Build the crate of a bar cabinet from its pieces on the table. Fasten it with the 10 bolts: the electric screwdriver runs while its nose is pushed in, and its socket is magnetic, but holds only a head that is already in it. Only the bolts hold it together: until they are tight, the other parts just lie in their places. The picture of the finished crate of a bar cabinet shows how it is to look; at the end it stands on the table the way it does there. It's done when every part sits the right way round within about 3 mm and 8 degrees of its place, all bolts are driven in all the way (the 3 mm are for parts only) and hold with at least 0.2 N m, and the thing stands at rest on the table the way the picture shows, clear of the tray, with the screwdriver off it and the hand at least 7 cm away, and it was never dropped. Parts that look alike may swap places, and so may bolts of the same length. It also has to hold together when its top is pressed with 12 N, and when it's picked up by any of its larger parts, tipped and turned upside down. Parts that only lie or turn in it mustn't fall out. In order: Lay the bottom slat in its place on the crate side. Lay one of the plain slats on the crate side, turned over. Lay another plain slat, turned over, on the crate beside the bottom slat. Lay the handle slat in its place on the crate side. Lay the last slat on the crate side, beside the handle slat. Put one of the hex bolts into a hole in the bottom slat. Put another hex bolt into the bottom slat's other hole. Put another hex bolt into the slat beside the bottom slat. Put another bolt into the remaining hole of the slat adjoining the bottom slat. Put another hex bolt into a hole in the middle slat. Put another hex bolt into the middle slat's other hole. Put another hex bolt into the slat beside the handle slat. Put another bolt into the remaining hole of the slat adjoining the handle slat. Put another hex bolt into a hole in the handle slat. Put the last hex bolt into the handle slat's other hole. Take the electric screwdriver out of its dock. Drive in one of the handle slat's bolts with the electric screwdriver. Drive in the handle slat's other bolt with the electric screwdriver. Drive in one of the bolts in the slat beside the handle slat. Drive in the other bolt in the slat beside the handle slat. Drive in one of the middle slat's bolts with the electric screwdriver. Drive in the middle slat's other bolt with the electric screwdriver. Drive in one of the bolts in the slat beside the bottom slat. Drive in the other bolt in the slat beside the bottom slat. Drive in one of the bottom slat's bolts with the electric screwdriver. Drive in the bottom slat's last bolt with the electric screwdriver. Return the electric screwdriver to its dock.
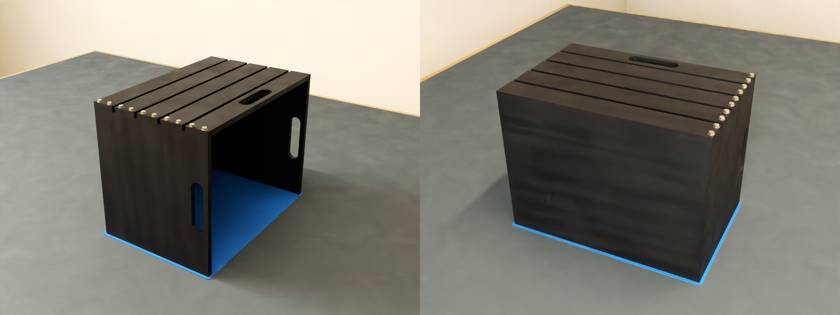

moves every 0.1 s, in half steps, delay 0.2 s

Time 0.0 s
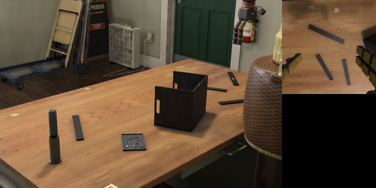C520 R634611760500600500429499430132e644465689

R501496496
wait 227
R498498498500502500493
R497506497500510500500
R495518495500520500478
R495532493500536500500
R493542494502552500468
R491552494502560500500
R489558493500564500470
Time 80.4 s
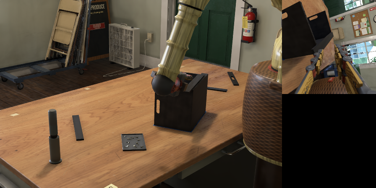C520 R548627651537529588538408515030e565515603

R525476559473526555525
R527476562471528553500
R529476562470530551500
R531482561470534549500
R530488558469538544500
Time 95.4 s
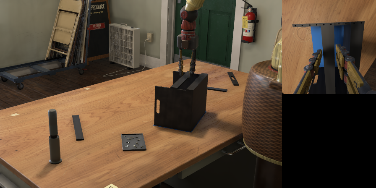C520 R556636715501600500592499462037e603479676

R502476500
R502490500500500500500
hold
hold
hold
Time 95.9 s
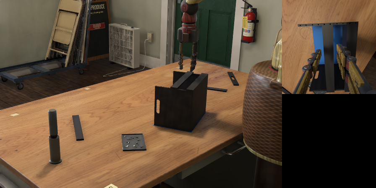C520 R556629715501600500592499462042e605477674

hold
hold
R504498501
hold
hold
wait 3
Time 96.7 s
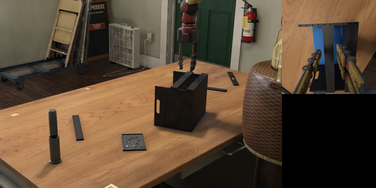C520 R556630715501600500592499462042e605477674

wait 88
R506492508500504500500
R512486519500510500505
R524486547500520500500
R538488574500530500508
R550492594500536500500
R555492599502540500509
R558492597502542500500
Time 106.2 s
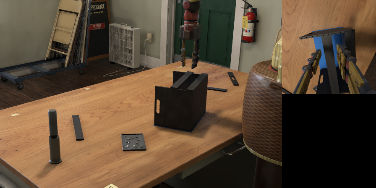C520 R561628724501600500586499449044e608477678

R559492592500540500500
R557492591502540500503
R557494593502542500507
R555502593502542498500
R553516592500542498500
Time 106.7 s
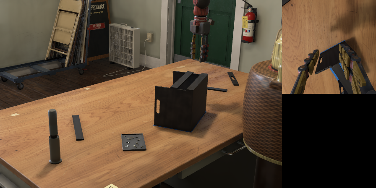C520 R575626750500600499562499421057e615480690

R548536587502542498500
R546556578502540500500
R541566571502540500500
R537564570502540500500
R537562570502540498500
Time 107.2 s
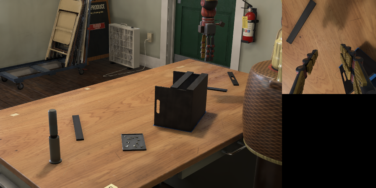C520 R589634774500600499528499404060e620490706

R540562569502540498500
R539564571502540500500
R538564574504540501500
R539562573504540499500
R534558565502538498500
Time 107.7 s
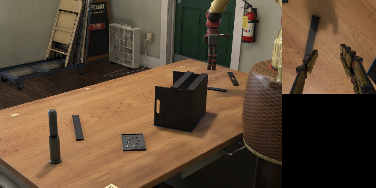C520 R599652794500600498490498400060e623509723

R525548545502528500500
R512540521504516501500
R503522505
hold
hold
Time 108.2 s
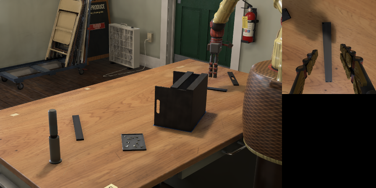C520 R607667809499600499463499407060e627526733

R499496496500500500500
hold
hold
R500496498
hold
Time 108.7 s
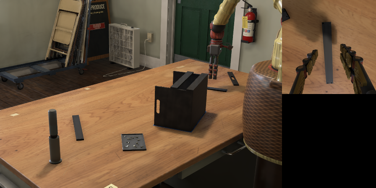C520 R607668809500600499462499407060e627527733

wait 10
R500498498
R502508500
R504524501500500500490
R502546500
R502558500502500500483
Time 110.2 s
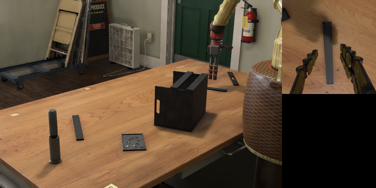C520 R607670809500600499462499407060e627528734

R502558498
R504548499
R503534497
R501520494
R499508496
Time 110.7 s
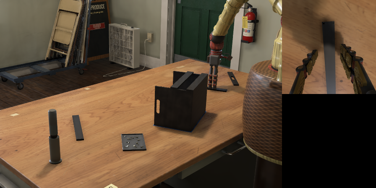C520 R608684810500600499462499407060e626540737

hold
hold
hold
hold
hold
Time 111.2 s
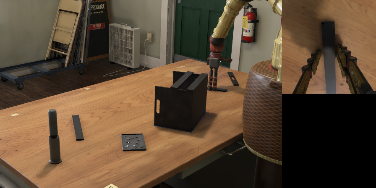C520 R608687810499600500462500407043e626543737

hold
hold
hold
hold
hold
R501496496500500500477
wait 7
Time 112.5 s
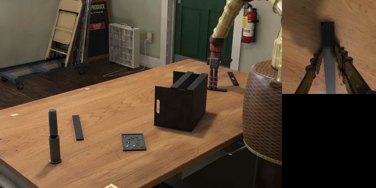C520 R608687810499600500462500407031e626543737

hold
hold
hold
hold
hold
